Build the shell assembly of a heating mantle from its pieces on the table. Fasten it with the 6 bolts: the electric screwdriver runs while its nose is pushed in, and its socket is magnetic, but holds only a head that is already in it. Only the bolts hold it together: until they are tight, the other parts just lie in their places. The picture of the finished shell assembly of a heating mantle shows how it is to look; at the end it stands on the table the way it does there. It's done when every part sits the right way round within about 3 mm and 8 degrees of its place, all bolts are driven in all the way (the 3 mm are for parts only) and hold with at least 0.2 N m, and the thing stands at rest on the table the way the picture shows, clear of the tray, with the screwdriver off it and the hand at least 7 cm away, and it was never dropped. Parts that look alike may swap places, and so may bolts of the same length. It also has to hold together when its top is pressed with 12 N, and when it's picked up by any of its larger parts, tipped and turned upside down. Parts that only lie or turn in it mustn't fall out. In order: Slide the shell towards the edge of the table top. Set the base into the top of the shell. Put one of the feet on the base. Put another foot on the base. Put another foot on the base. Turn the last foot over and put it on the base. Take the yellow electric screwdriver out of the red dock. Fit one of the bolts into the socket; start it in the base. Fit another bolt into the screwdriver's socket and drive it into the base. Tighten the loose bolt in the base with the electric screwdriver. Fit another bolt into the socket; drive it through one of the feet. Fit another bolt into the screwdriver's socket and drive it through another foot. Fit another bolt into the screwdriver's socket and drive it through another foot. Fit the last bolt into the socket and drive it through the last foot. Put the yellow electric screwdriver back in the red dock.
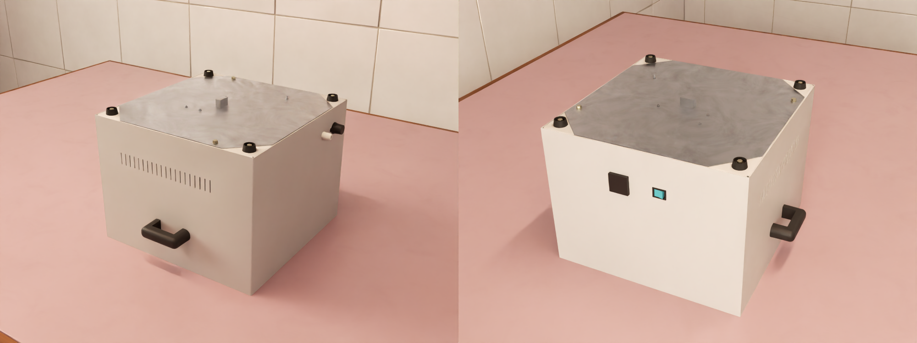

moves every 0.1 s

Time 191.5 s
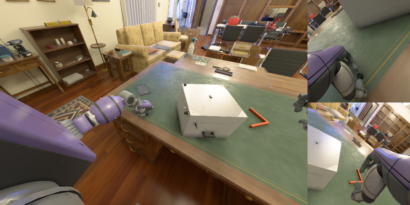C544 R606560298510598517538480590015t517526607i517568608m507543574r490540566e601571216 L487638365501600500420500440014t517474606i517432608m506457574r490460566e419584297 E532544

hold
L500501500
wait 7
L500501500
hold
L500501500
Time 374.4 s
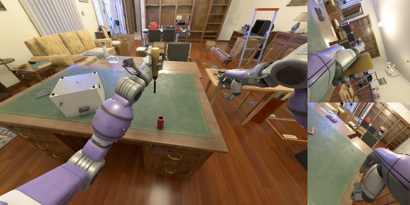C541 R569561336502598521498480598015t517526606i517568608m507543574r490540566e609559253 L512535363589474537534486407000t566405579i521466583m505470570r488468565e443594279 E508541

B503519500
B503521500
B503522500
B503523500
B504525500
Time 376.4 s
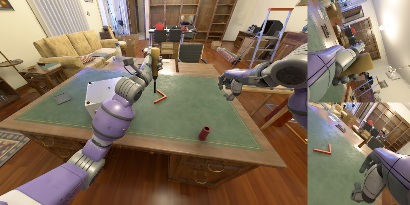C541 R569561336502598520498480598015t517526606i517568608m507543574r490540566e609559253 L512535363589474537534486407000t566405579i521466583m505470570r488468565e443594279 E508541

B506540500
B506541500
B506541500
B506541500
B506542500
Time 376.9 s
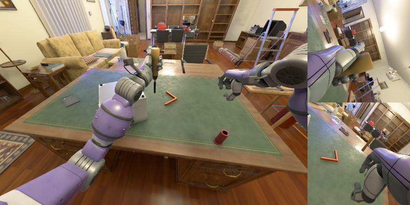C541 R569561336502598520498480598015t517526606i517568608m507543574r490540566e610559253 L513535363589474537534486407000t566405579i521466583m505470570r488468565e443594279 E508541

B506542500
B506543500
B506543500
B507543500
B507542500
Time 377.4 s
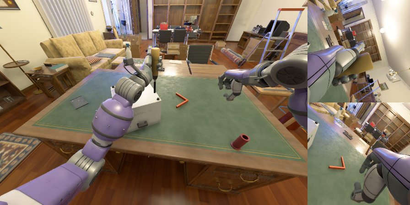C541 R569561336503598520498480598015t517526606i517568608m507543574r490540566e610559253 L513535363589474537534486407000t566405579i521466583m505470570r488468565e443594279 E508541

B506543500
B506542500
B506541500
B506541499
B506541499
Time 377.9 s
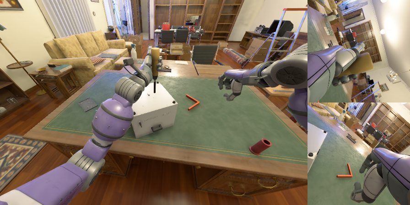C541 R569561336502598520498480598015t517526606i517568608m507543574r490540566e609559253 L512535363589474537534486407000t566405579i521466583m505470570r488468565e443594279 E508541

B506539500
B506539500
B506539500
B506538500
B505538500
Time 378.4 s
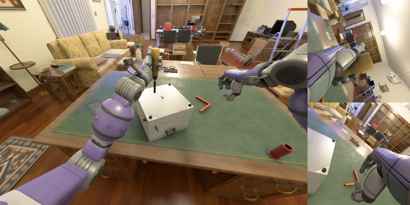C541 R569561336502598520498480598015t517526606i517568608m507543574r490540566e610559253 L512535363589474537534486407000t566405579i521466583m505470570r488468565e443594279 E508541

B505538500
B505536500
B505535500
B505534500
B505533500
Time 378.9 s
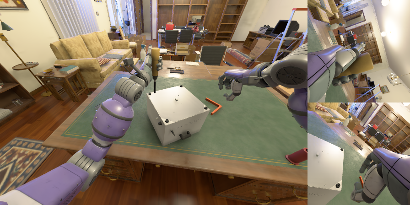C541 R569561336502598520498480598015t517526606i517568608m507543574r490540566e610559253 L513535363589474537534486407000t566405579i521466583m505470570r488468565e443594279 E508541

B505532500
B505531500
B505530500
B504528500
B504527500
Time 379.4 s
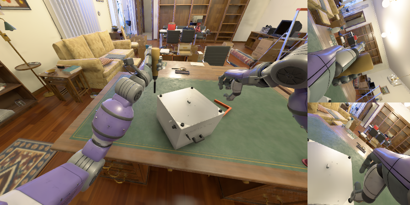C541 R569561336503598520498480598015t517526606i517568608m507543574r490540566e610559253 L513535363589474537534486407000t566405579i521466583m505470570r488468565e443594279 E508541

B504526500
B503524500
B503522500
L501499499 B503521500
B503520500
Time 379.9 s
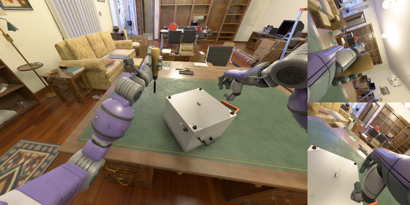C541 R569561336502598520498480598015t517526606i517568608m507543574r490540566e609559253 L512535363589474537534486407000t566405579i521466583m505470570r488468565e443594279 E508541

B503519500
B503517500
B502515500
B502514500
B502512500
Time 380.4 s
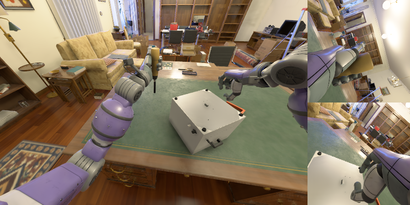C541 R569561336502598520498480598015t517526606i517568608m507543574r490540566e609559253 L512535363589474537534486407000t566405579i521466583m505470570r488468565e443594279 E508541

B502511500
B501509500
B501507500
B501505500
B500504500
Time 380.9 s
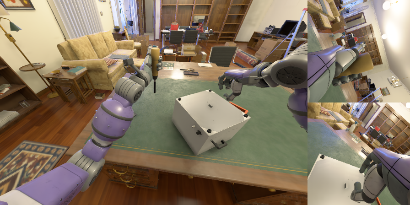C541 R569561336503598520498480598015t517526606i517568608m507543574r490540566e610559253 L512535363589474537534486407000t566405579i521466583m505470570r488468565e443594279 E508541

hold
hold
hold
hold
hold
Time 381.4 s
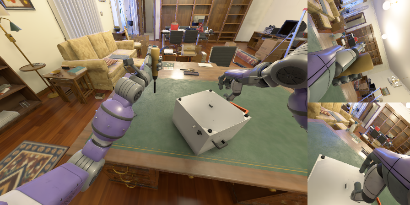C541 R569561336502598520498480598015t517526606i517568608m507543574r490540566e609559253 L512535363589474537534486407000t566405579i521466583m505470570r488468565e443594279 E508541

hold
hold
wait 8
E493499
E471496
E439491
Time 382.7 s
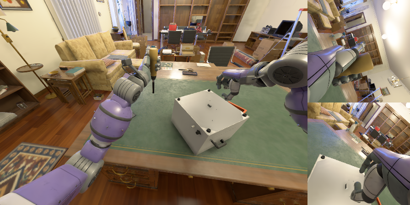C541 R566561338502598521495480598015t517526606i517568608m507543574r490540566e609559256 L508535363588474539537486408000t566405579i521466583m505470570r488468565e442594277 E507541

E408486
E393483
E398484
E424488
hold
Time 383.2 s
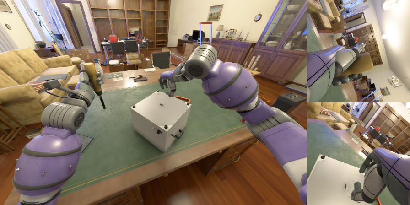C537 R508563356492598519450480584015t517526606i517568608m507543574r490540566e584561304 L445537352560474576576486436000t566405579i521466583m505470570r488468565e426595245 E479537

hold
hold
hold
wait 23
B500501500
B501504500
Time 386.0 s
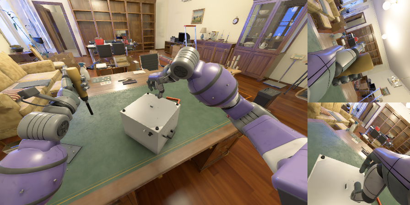C536 R500563356491598518444480581015t517526606i517568608m507543574r490540566e579561309 L437537348554474580580486441000t566405579i521466583m505470570r488468565e425596240 E475536

B502509500
B503514500
B505518500
B506521500
B506524500
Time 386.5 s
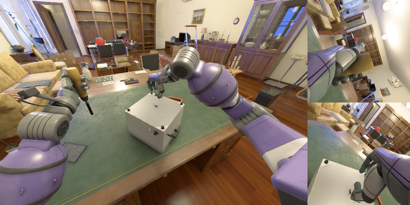C536 R500563356491598518444480581015t517526606i517568608m507543574r490540566e579561310 L437537348554474580580486441000t566405579i521466583m505470570r488468565e426596240 E475536

B506528500
B507531500
B508534500
B509535500
B509537500
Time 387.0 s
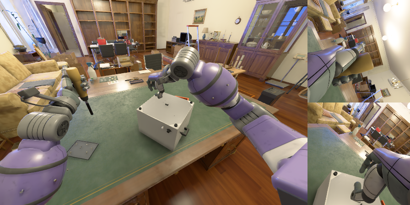C536 R500563356491598518444480581015t517526606i517568608m507543574r490540566e579561309 L437537348554474580580486441000t566405579i521466583m505470570r488468565e425596240 E475536

B509538500
B510539500
B510539500
B510540501
B509539501
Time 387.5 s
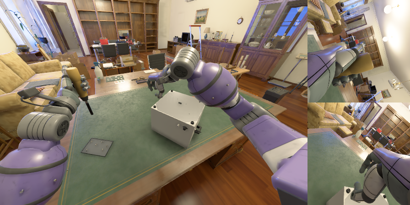C536 R500563356491598518444480581015t517526606i517568608m507543574r490540566e579561309 L437537348554474580580486441000t566405579i521466583m505470570r488468565e425596239 E475536

B509537500
B508535500
B508534500
B508531500
B507528500
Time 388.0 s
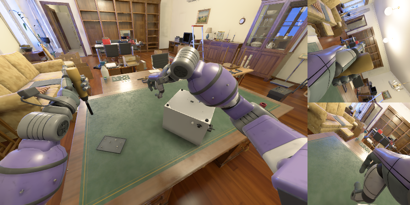C536 R500563356491598518444480581015t517526606i517568608m507543574r490540566e579561310 L437537348554474580580486441000t566405579i521466583m505470570r488468565e426596240 E475536

B506524500
B505521500
B504517500
B503513500
B502509500
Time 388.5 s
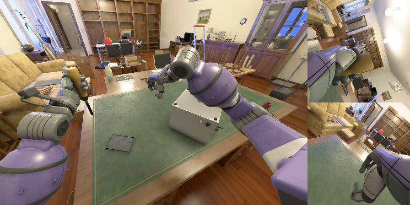C536 R500563356491598518444480581015t517526606i517568608m507543574r490540566e579561310 L437537348554474580580486441000t566405579i521466583m505470570r488468565e426596240 E475536

B502505500
hold
hold
Lr500499496
hold
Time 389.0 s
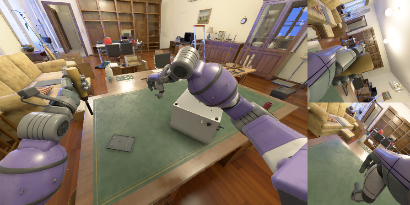C536 R500563356491598518444480581015t517526606i517568608m507543574r490540566e579561309 L437537348554474580580486441000t566405579i521466583m505470570r488468565e425596240 E475536

hold
hold
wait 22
Rt500502500i500498500
R494499499499500500500t500505500i500495500
R488500498498500499500
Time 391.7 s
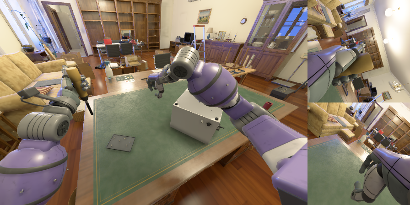C536 R499563356491598518444480581012t517528606i517566608m507543574r490540566e578561310 L437537348554474580580486441000t566405579i521466583m505470570r488468565e425596240 E475536

R481515496497500498500i500495500
R477534495497500498500t500502500i500497500
R476544495496500498500
R476546495496500498500
R476546495496500498500t500500499i500497499m500500499r500500499
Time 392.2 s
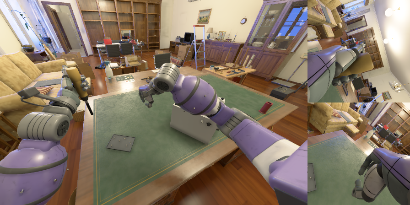C536 R488579354494599511444488582006t517532606i518561608m507543574r490540566e569568310 L437537348554474580580486441000t566405579i521466583m505470570r488468565e426596240 E475536

R476546495497500499500t501504498i501494497m500500497r500500497
R477545496497500499500t501507497i502492496 Lm500499495
R477546495497500499500t500500501i500502501m499500501r500500501
R478546495497500499500
R478547495497500499500m500500502e483515493 Lr500500497
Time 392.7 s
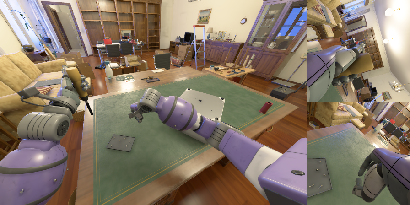C536 R475604351497600505444494582002t518534606i519559607m506543573r490540565e560579307 L437537348554474580580486441000t566405579i521466583m505470569r488468565e426596240 E475536

R478546496497500499500m500500501
R478545496498500499500 Li501500493
R481541496498500499500
R485533497498500499500
R492518498
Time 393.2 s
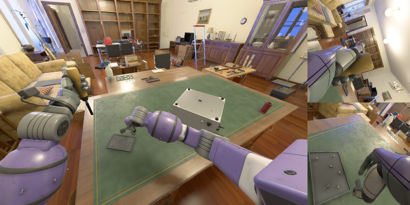C536 R465625349500600500444500583004t517533606i518561608m506543574r490540566e550585303 L437537348554474580580486441000t566405579i521466583m505471569r488468565e426596240 E475536

R497507499
hold
hold
hold
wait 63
E510509
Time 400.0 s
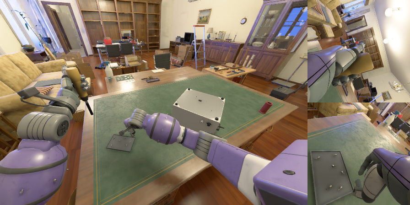C536 R465627349499600500444500583004t517533606i518561608m506543574r490540566e549586302 L437537348554474580580486441000t566405579i521466583m505471569r488468565e426596240 E475536

E534530
E561554
E576568
E568561
hold
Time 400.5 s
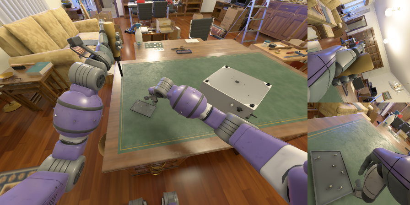C551 R502622357499600500471500596004t517533606i518561608m506543574r490540566e568581287 L475532364576474560558486420000t566405579i521466583m505471569r488468565e432591264 E492552

hold
hold
hold
hold
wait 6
R499499500500499500500 L499502501498500500500
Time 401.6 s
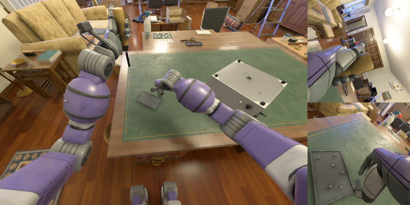C554 R507622357499600500475500597004t517533606i518561608m506543574r490540566e571580285 L481531365578474557555486418000t566405579i521466583m505471569r488468565e433590268 E495554

R498495499500496500500 L495510506494501498500
R498492498500492500500 L491518510490502496500
R497495498500488500500 L488524514486503494500r500499496
R497499497500484500500 L487528516484504493500
R497502497500483500500 L487528516484504493500e485492503
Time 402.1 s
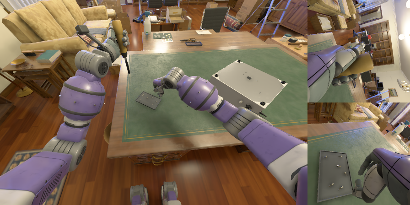C554 R506620356500600500456500590004t517533606i518561608m506543574r490540566e573578285 L476543372579478558548463420000t566405579i521466583m505471569r488468564e429589268 E495554

R496502496500483500500 L487528516483504493500m501499495
R496503496500483500500 L486529516483504493500
R496503497500483500500 L486528516484503493500
R496503497500483500500 L486529517483503493500m500499495
R496503496500482500500 L487529517483504493500e490487510
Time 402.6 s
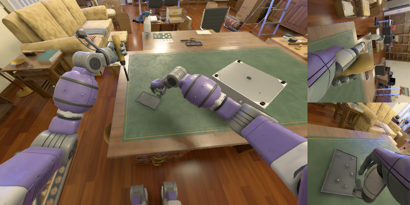C554 R503621354500600500430500572004t517533606i518561608m506543574r490540566e575576287 L469558381580484558536435433000t566405579i521466583m505471569r488468564e424584271 E495554

R496504497500483500500 L487529516484504494500
R496504497500483500500 L486529517483504493500
R496504497500483501500 L486529517483504493500
R497506497499483500500 L486528516484503494500
R496508496499483500500 L486529516483503494500m500499495
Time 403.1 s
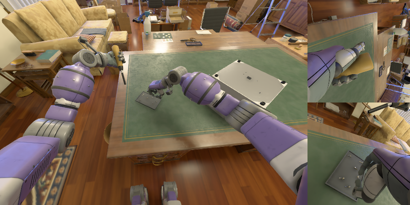C554 R501624353500600500411500546004t517533606i518561608m506543574r490540566e574573289 L462574390582490556522414453000t566405579i521466583m505471569r488468564e422577277 E495554

R496510497500485500500 L486528516483503493500
R498515498500490500500 L488524514486503494500
R499516499500495500500 L492519511489502496500
R500511499e498500501 L496510505493501499500
hold
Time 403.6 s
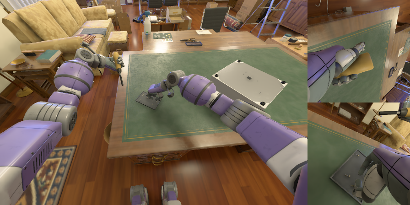C554 R500630352500600500406500535004t517533606i518561608m506543574r490540566e571574290 L457584395584493554512405470000t566405579i521466583m505471569r488468564e426568286 E495554

L500499500499500501500
hold
hold
hold
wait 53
R498503496
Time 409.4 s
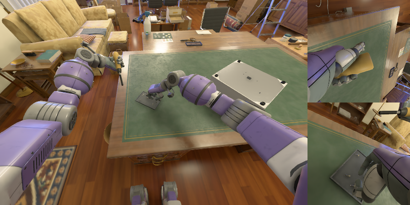C554 R500630352500600500406500535004t517533606i518561608m506543574r490540566e571574290 L457584395584494554512405470000t566405579i521466583m505471569r488468564e426567287 E495554

R495506492
R494509490500499500500
R494509490
R496510492
R497509495
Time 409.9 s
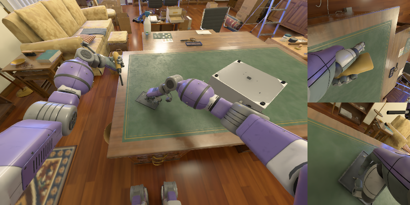C554 R498634348500600500406500534004t517533606i518561608m506543574r490540566e571576288 L457584395584494554512405470000t566405579i521466583m505471569r488468564e426567287 E495554

R499506497
hold
R500500500
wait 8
R500501500
hold
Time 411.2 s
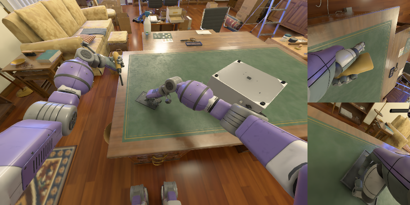C554 R498636347500600500406500534004t517533606i518561608m506543574r490540566e570577288 L457584395584494554512405470000t566405579i521466583m505471569r488468564e426567287 E495554

R500501499
R500501499
hold
R500502500
Ri499500500
hold
Ri499501501
hold
Re495508494
